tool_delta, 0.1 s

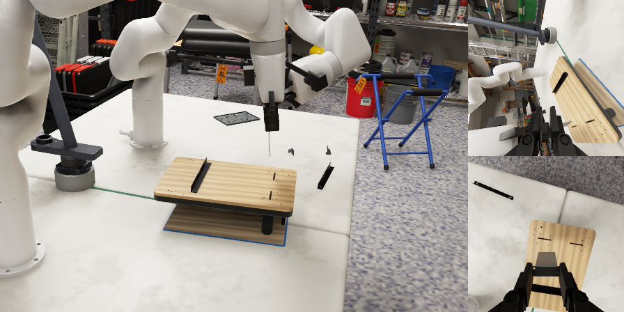R 104 362 1046, 13 99 2, 0 2 -100, 38. L 125 350 1175, -82 39 -41, 36 92 16, 11. Camera 610, 2 40 91, 100 -5 0

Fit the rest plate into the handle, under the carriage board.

R520496515498490515462 L509504493500501500500
